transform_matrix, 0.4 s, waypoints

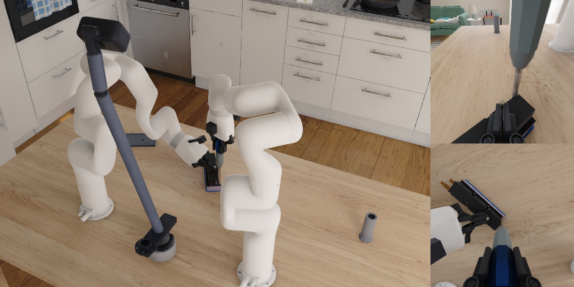R 365 -40 223, 0 1 -100, -26 -97 -1, 29. L 395 19 81, -8 -90 -43, -100 9 -1, 2. Camera -847 -647 1240, 71 37 -60, 46 -89 0
right matrix: 0.965 -0.260 0.003 0.365 -0.260 -0.965 0.008 -0.040 0.001 -0.009 -1.000 0.223; gripper: 0.029
left matrix: -0.042 -0.996 -0.076 0.395 -0.427 0.086 -0.900 0.019 0.903 -0.006 -0.429 0.081; gripper: 0.002

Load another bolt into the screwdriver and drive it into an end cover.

right matrix: 0.965 -0.261 -0.002 0.364 -0.261 -0.965 0.004 -0.041 -0.003 -0.004 -1.000 0.218; gripper: 0.000
left matrix: -0.035 -0.996 -0.077 0.393 -0.436 0.084 -0.896 0.021 0.899 0.002 -0.437 0.077; gripper: 0.000
